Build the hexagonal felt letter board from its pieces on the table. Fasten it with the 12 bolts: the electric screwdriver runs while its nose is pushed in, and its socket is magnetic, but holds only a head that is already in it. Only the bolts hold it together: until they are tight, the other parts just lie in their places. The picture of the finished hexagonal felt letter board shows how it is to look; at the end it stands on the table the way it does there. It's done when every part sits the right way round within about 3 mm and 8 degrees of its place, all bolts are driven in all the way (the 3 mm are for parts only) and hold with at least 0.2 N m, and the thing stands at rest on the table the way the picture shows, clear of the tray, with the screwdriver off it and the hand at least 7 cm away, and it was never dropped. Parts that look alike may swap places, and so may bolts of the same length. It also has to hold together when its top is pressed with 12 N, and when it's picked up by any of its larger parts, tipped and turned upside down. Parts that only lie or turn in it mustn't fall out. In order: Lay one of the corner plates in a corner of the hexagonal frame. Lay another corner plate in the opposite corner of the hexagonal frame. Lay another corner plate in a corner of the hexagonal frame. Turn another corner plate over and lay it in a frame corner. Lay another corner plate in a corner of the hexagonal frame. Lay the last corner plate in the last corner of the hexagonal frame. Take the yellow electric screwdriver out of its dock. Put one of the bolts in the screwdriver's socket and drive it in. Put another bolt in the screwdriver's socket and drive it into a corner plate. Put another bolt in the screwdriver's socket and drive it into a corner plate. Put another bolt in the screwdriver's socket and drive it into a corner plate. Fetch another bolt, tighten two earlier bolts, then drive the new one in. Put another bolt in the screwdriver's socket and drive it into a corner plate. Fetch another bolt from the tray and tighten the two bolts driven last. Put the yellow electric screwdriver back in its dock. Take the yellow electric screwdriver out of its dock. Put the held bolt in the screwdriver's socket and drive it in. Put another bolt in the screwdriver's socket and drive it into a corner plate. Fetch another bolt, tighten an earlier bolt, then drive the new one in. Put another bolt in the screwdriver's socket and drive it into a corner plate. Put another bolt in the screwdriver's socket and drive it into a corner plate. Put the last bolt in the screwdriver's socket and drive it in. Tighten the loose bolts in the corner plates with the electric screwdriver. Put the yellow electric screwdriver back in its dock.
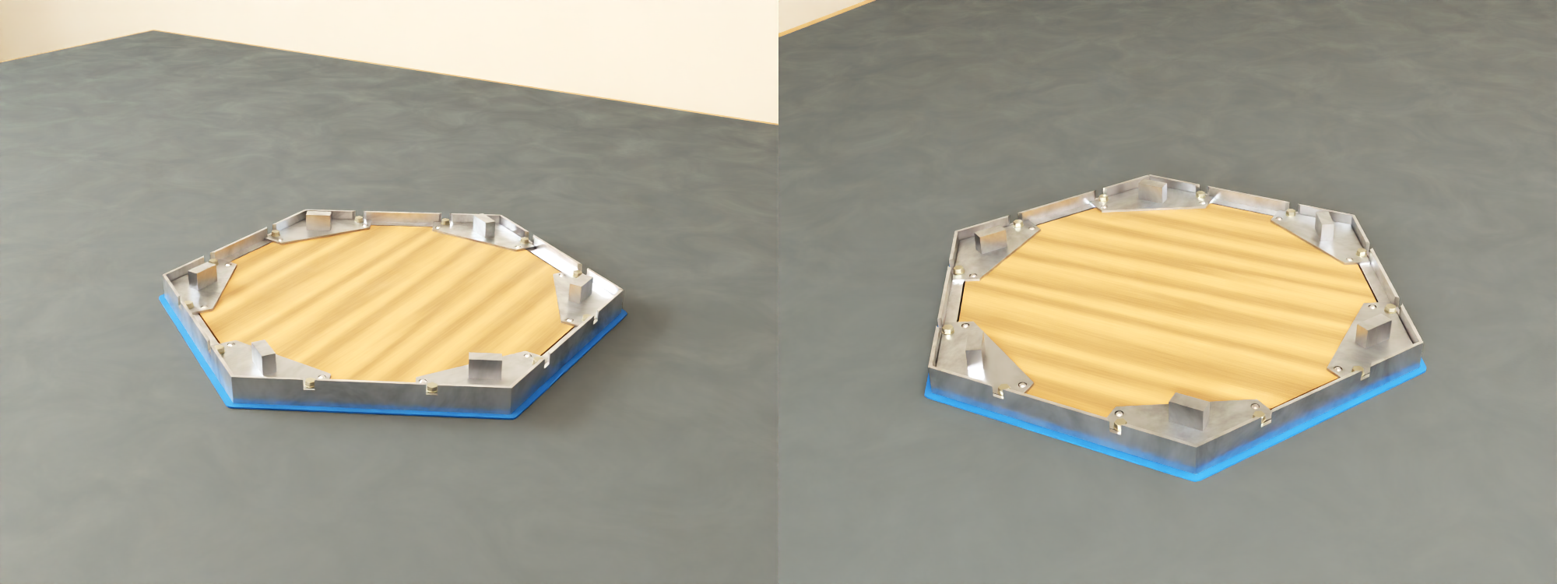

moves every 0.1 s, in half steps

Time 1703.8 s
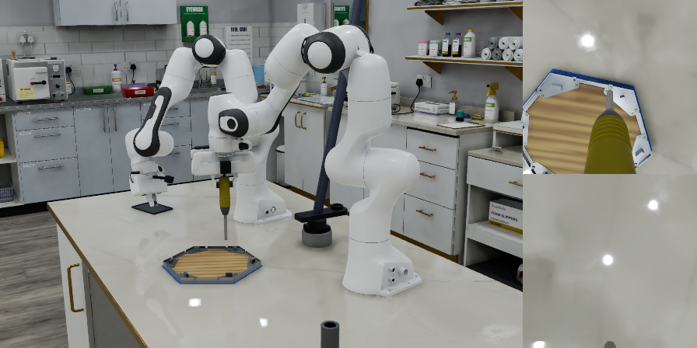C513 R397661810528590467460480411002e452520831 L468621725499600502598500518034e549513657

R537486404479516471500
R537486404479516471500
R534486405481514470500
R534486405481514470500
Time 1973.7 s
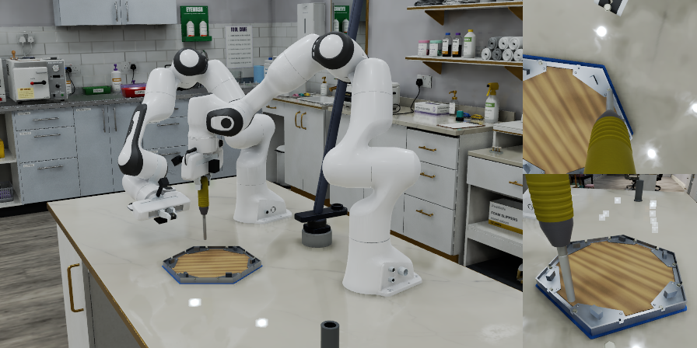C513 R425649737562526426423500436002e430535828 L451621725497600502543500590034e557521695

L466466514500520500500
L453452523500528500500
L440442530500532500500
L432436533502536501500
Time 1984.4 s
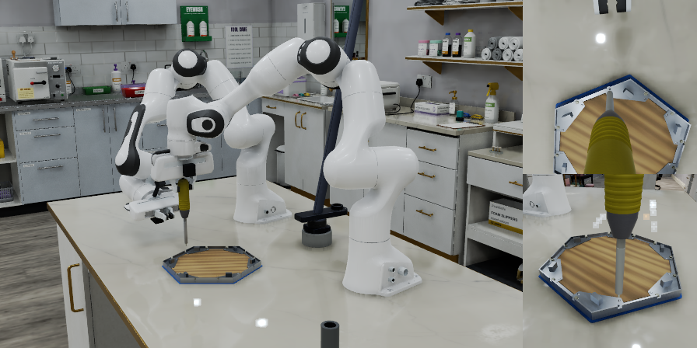C513 R421650741562526426423500436010e429536830 L437621717498600503582500557034e546525695

hold
hold
hold
hold
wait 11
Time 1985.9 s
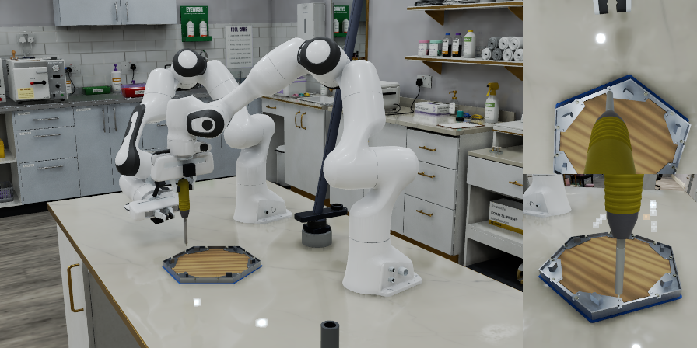C513 R421650741562526426423500436010e429536830 L437621717498600503582500557034e546525695

hold
hold
hold
hold
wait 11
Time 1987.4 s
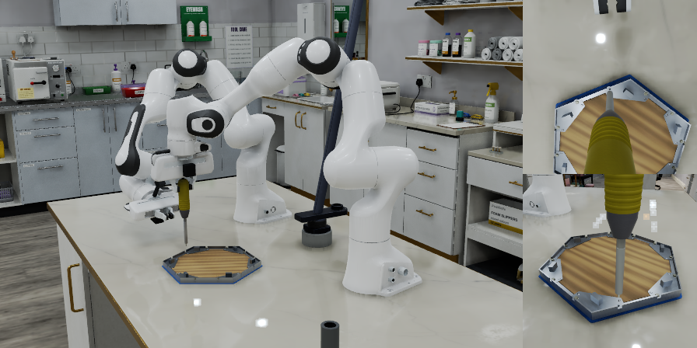C513 R421650741562526426423500436010e429536830 L437621717498600503582500557034e546525695

hold
hold
hold
hold
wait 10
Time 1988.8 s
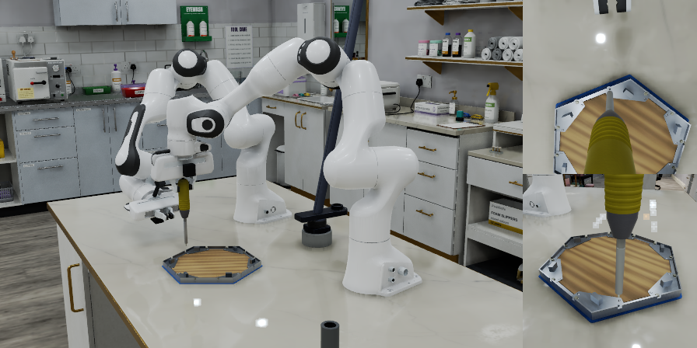C513 R421650741562526426423500436010e429536830 L437621717498600503582500557034e546525695

hold
hold
hold
hold
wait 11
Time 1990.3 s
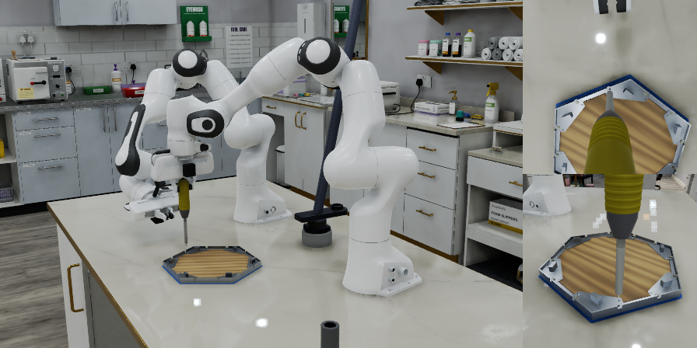C513 R421650741562526426423500436010e429536830 L437621717498600503582500557034e546525695

hold
hold
hold
hold
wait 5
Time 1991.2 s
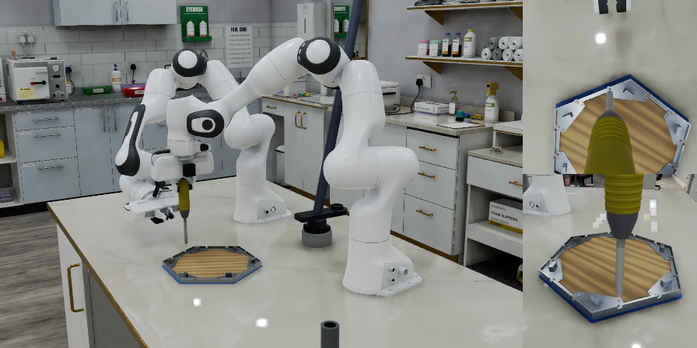C513 R421650741562526426423500436010e429536830 L437621717498600503582500557034e546525695

hold
hold
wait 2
L501504498
L500508496
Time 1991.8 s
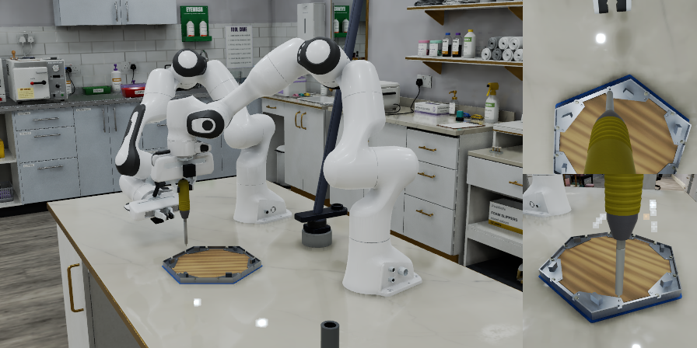C513 R421650741562526426423500436010e429536830 L437622717498600503582500557034e546525695

L499512497e495502497
L500514500
L502514501
L502510501
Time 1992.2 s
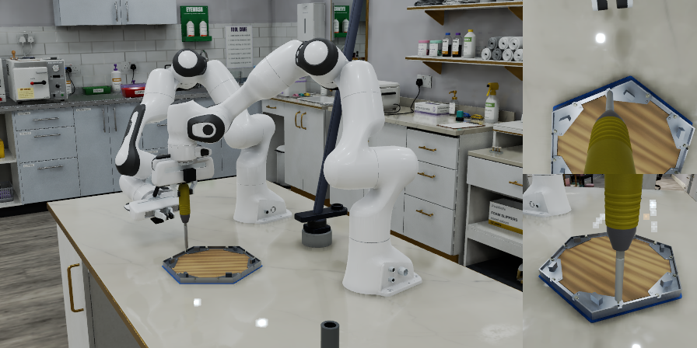C513 R421650741562526426423500436010e429536830 L437625717498600503582500557034e545526696

L499506497
hold
L500502500
hold
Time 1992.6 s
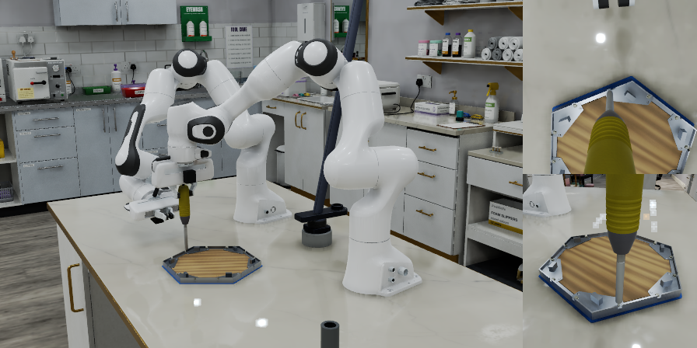C513 R421650741562526426423500436010e429536830 L437626717498600503582500557034e545526696

L500502500
L500500500
hold
L500500500
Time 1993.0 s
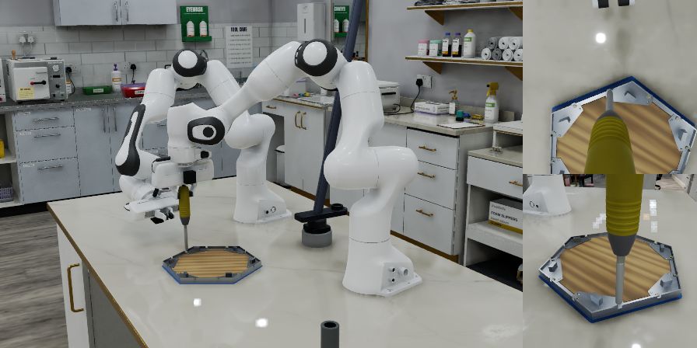C513 R421650741562526426423500436010e429536830 L437627717498600503582500557034e545526697

hold
L500502500
hold
L499500502
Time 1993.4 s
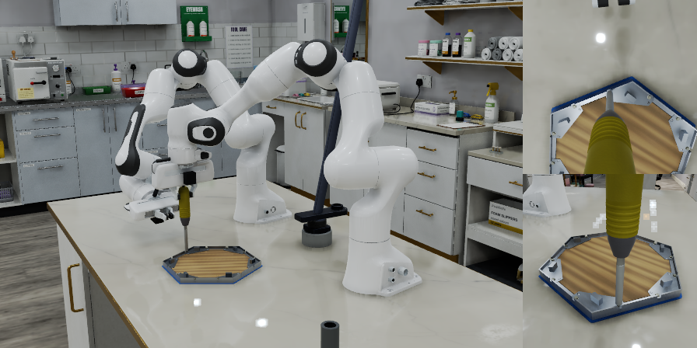C513 R421650741562526426423500436010e429536830 L437627717498600503582500557034e545527697

hold
hold
L500498500
hold
hold
L500498500
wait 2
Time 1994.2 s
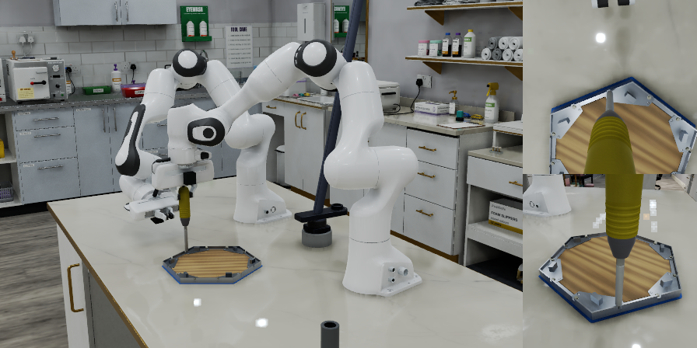C513 R421650741562526426423500436010e429536830 L437628717498600503582500557034e544527697

hold
L500502500
L500506500
L500508500
L500510500
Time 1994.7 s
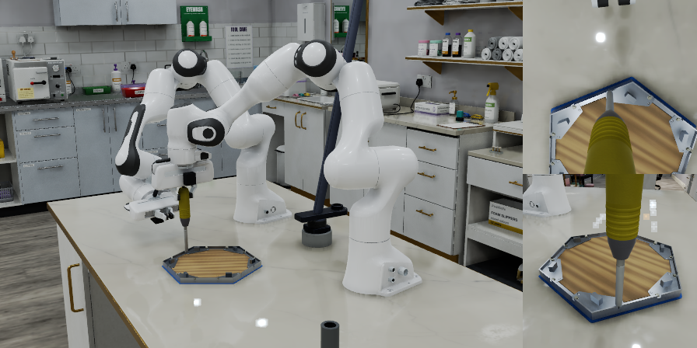C513 R421650741562526426423500436010e429536830 L437628717498600503582500557034e544527697

L500510500
hold
hold
hold
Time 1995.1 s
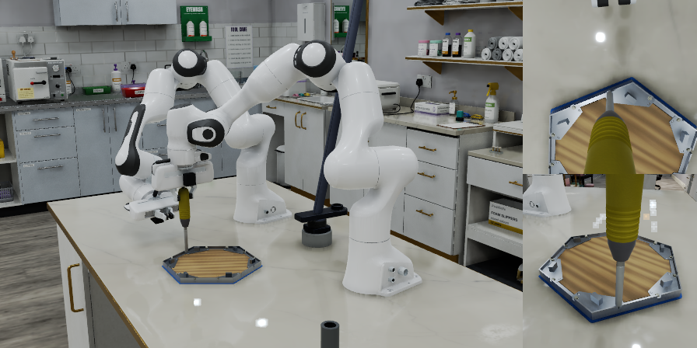C513 R421650741562526426423500436010e429536830 L437629717498600502582500557034e544527698

hold
L500508500
hold
hold
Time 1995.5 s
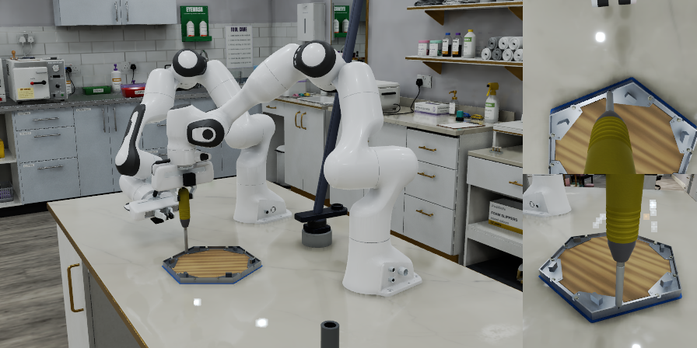C513 R421650741562526426423500436010e429536830 L437629717498600502582500557034e544527698

hold
L503508499
hold
hold
